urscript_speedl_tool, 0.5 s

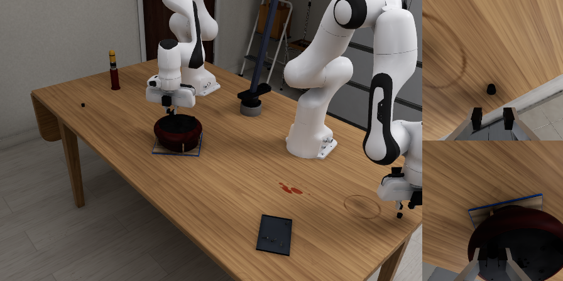R -143 744 1409, 0 100 -1, 96 -1 -28, 13. L 632 802 925, 1 100 0, 100 -1 8, 28. Camera 859, 1 53 85, 100 -3 0

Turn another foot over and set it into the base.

speedl(in_tool([-0.001, -0.001, 0.007, 0.00, 0.00, 0.00]), a=5) # right
rq_move(225) # right
speedl(in_tool([0.000, 0.000, 0.000, 0.00, 0.00, 0.00]), a=5) # left
rq_move(166) # left
